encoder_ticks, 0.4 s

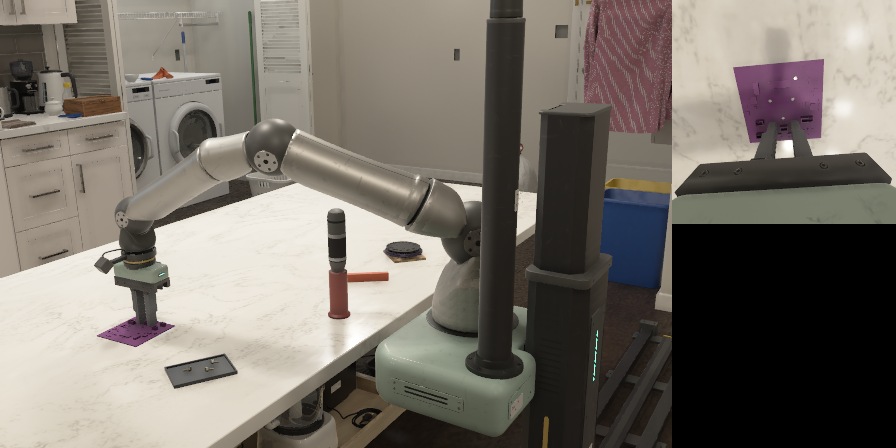R joints -33 60 -24 64 24 60 -87, 663 234 16, 0 0 -100, 100 9 0, 20. Torso joints 442. Base. Camera -466 1115 604, 56 -78 -28, -82 -58 -3
1676,2734,1776,2782,2322,2729,1053,20,442,0,0,2048

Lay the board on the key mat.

1676,2734,1776,2782,2323,2729,1054,13,442,0,0,2048
